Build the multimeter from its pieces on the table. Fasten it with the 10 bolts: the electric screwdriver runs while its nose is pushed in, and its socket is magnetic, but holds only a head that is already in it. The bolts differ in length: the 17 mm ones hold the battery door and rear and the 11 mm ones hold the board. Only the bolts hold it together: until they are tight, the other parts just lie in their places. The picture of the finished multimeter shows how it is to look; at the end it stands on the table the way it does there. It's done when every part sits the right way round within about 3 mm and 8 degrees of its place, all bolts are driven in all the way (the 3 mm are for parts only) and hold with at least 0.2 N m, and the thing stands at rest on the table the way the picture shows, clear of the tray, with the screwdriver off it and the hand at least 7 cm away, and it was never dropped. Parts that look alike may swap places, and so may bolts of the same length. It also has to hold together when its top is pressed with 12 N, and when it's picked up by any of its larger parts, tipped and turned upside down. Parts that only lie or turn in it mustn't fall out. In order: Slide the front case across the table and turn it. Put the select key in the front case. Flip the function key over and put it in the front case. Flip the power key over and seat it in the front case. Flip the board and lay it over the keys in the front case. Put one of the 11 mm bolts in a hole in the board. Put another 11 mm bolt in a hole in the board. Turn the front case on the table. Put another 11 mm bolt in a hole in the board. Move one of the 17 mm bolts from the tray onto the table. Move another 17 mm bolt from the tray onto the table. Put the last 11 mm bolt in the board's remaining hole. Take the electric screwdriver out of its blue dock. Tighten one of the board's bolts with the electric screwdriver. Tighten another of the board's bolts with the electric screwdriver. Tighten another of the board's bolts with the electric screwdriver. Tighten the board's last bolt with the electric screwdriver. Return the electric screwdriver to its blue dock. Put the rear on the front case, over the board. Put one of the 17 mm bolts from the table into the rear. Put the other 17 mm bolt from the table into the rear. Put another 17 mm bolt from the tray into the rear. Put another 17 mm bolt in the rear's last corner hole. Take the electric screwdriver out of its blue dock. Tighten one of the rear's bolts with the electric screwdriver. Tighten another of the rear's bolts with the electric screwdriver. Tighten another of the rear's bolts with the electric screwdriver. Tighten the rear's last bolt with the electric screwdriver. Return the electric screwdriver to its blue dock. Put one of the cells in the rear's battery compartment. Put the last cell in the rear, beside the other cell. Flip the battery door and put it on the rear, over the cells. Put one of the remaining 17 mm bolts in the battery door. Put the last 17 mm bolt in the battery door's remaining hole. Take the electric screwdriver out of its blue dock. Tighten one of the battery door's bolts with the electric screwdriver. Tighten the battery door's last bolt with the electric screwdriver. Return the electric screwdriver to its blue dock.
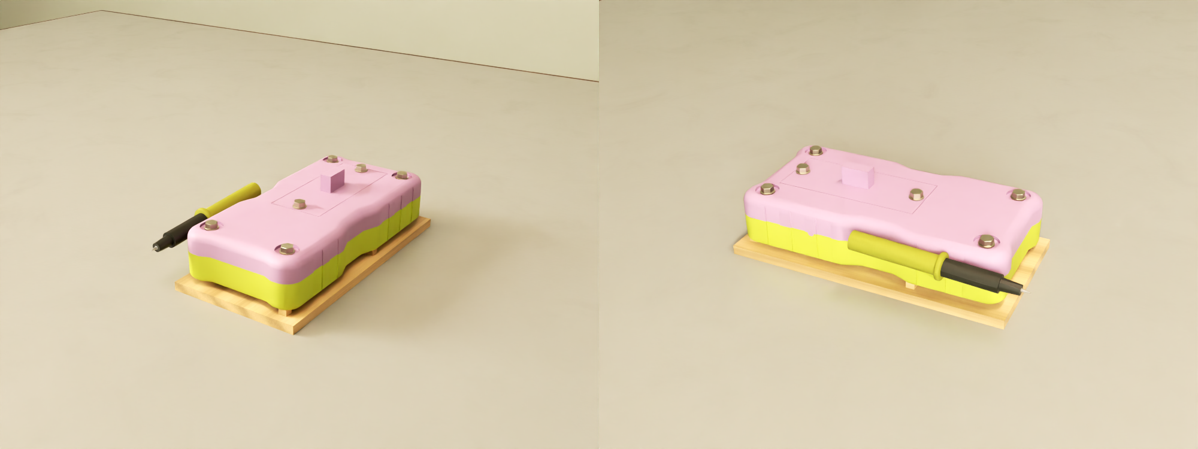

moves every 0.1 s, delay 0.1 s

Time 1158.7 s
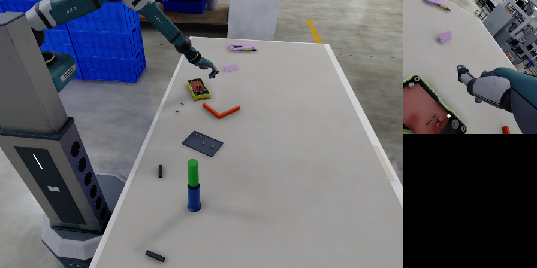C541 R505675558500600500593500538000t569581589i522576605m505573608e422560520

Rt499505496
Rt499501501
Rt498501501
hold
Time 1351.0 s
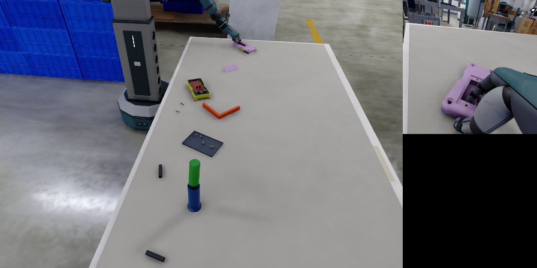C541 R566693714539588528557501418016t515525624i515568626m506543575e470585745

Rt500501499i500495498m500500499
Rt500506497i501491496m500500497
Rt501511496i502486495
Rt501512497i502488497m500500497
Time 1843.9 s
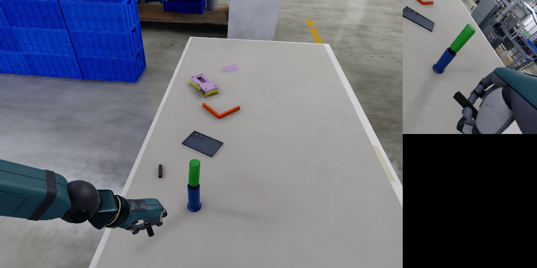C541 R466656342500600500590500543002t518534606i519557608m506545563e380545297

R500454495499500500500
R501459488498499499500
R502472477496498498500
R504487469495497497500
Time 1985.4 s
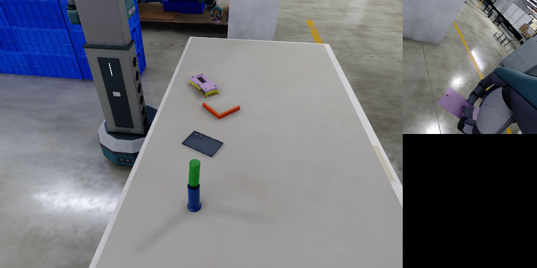C541 R533679780499600503587499550000t518535606i519554608m507545563e446582721

R499500501501500499500
hold
hold
hold
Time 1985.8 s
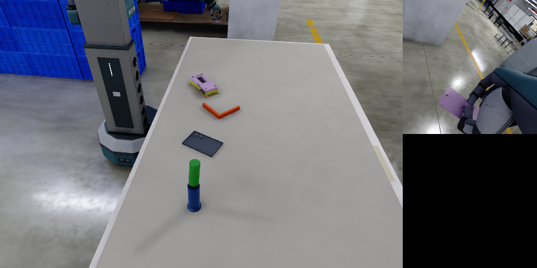C541 R533679783499600504586499551000t518535606i519554608m507545563e446583722

B498500500
B494500500
B488500500
B482500500
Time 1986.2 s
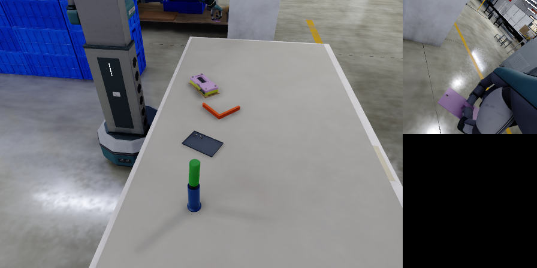C541 R533679783499600504586499551000t518535606i519554608m507545563e446583721

B476500500
B470500500
B465500500
B459500500
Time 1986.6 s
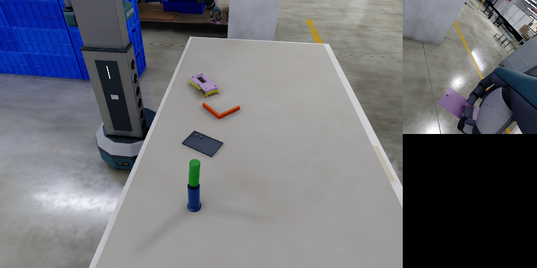C541 R532679775499600504586499551000t518535606i519554608m507545563e445583711

B454500499
B450500499
B445500500
B441500500
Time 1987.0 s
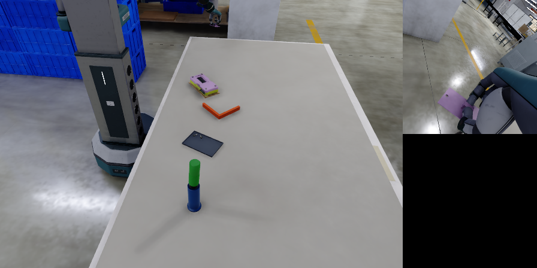C541 R529679755499600504586499551000t518535606i519554608m507545563e442583693

B437500500
B434500499
B431500500
B429500500
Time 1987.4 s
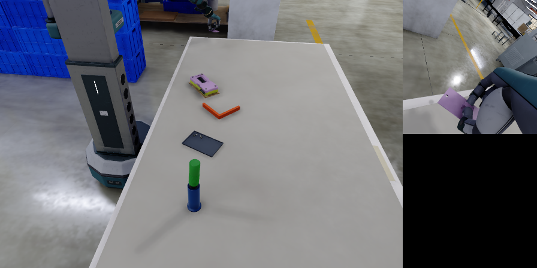C541 R526679733499600504586499551000t518535606i519554608m507545563e438583667

B426500500
B425500499
R500499499 B423500499
B422500499
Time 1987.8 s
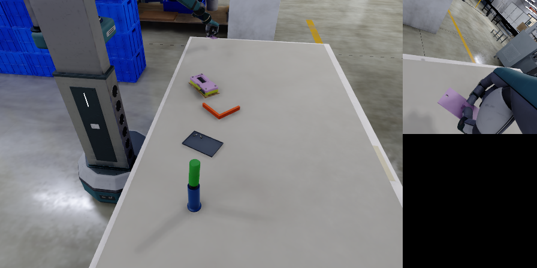C541 R521679699499600504586499551000t518535606i519554608m507545563e434583637

B422500500
B423500500
B423500500
B424500499
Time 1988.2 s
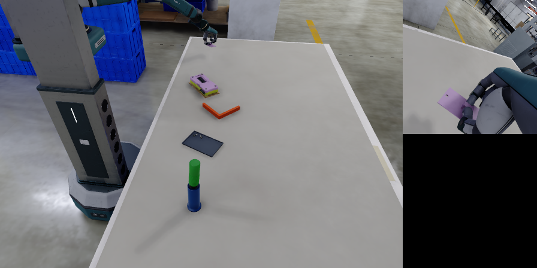C541 R517679670499600504586499551000t518535606i519554608m507545563e429583605

B425500499
B428500500
B430500500
B433500500
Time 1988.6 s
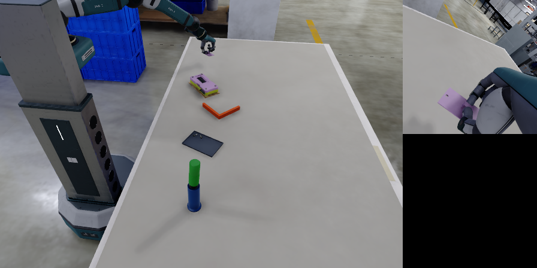C541 R512679635499600504586499550000t518535606i519554608m507545563e425583574

B436500499
B440500500
B444500500
B448500500
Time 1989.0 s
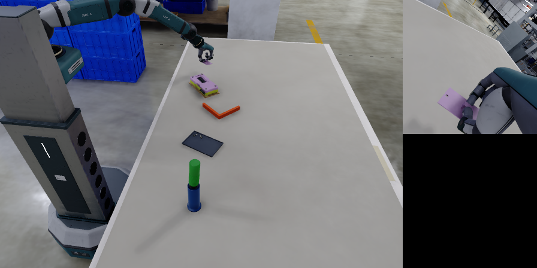C541 R508679609499600504586499550000t518535606i519554608m507545563e421583548

B453500499
B458500499
B463500500
B468500500
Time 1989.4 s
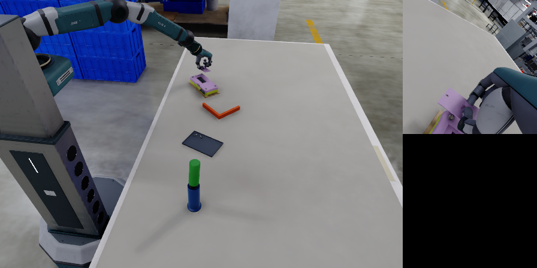C541 R505679589499600504586499550000t518535606i519554608m507545563e418583528

B474500500
B480500500
B486500500
B492500500
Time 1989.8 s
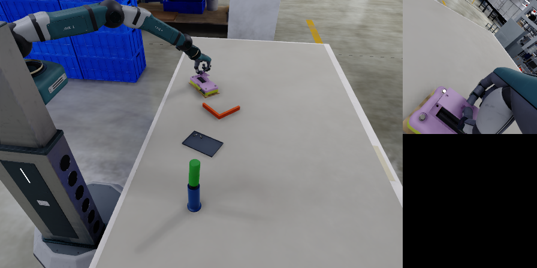C541 R504679578499600504586499550000t518535606i519554608m507545563e416583517

hold
hold
hold
R500500500
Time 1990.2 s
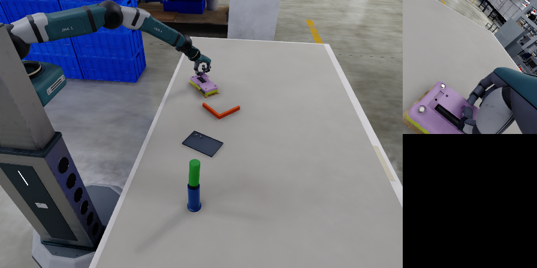C541 R503679575499600504586499550000t518535606i519554608m507545563e416583515

Rt501504498
hold
hold
hold
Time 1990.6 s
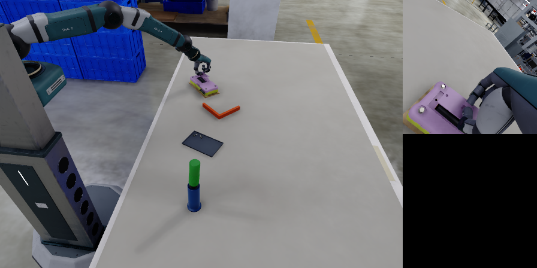C541 R503679576499600504586499550000t518535606i519554608m507545563e416583515

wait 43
R500501500
R499506501500499500500
R498511503499499500500
R498514503499498500500
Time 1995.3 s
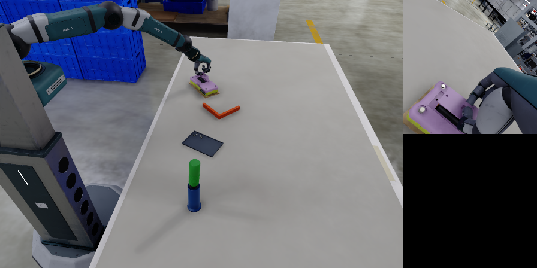C541 R503680576499600503586499551000t518535606i519554608m507545563e416584515

R498514503499498500500
hold
R499503501
R500500500
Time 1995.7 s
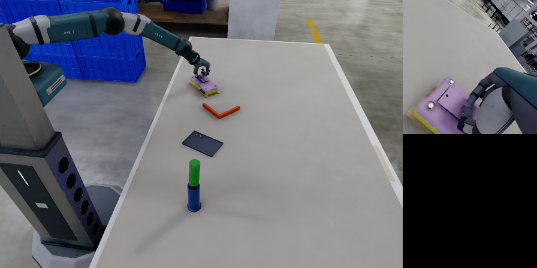C541 R502685577499600502585500552000t518535606i519554608m507545563e416589515

hold
hold
R500501499
R498502498i500497499
R498504497
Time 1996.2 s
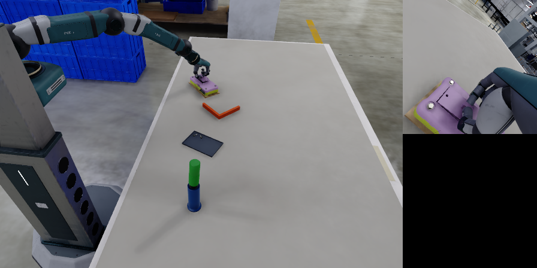C541 R502685577499600502585500552000t518535606i519554608m507545563e416589515

R499504498m500500501
R500504499
R500502500
R499502501t501503499
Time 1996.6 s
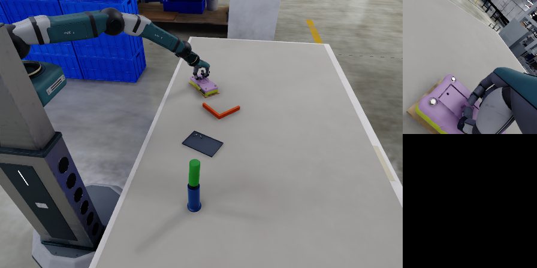C541 R502686576499600502585499552000t518535606i519554608m507545563e416589515

hold
R498502502
R499500502
hold
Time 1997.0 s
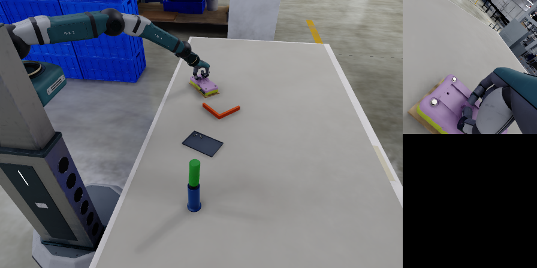C541 R502687577499600502585499552000t518535606i519554608m507545564e416589515

R500501500
R501501498
R502501497
hold
R501501500t500503499m500499501
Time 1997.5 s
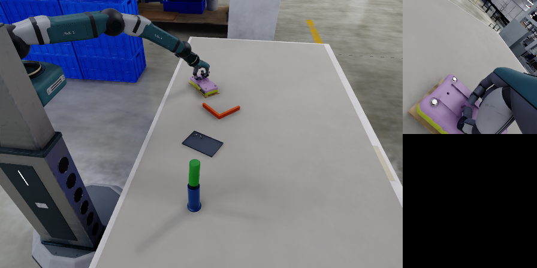C541 R502687576499600502585499552000t519535606i519554608m507545564e416590515

R501501502
R502500503
R502500503
R502500502
